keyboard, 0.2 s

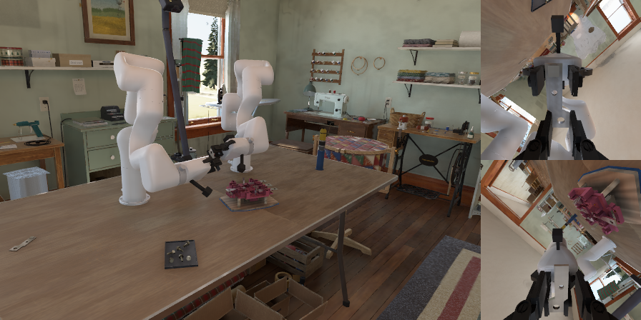R -91 380 1235, 69 0 73, -52 71 48, 40. L -85 338 1289, -72 -3 -70, 51 -71 -49, 23. Camera 1345, 1 28 96, 100 -3 0

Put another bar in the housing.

R> x1 L> x14
